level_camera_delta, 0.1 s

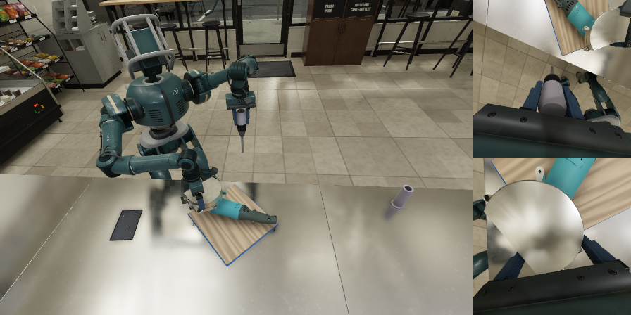R -200 737 588, 1 100 -1, 38 -2 -92, 103. L -8 514 796, 0 100 0, -100 0 -8, 38. Base. Camera 1618, -4 67 74, 100 6 0

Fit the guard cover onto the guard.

R500500500500501499491 L500499500500500500462 B500500500
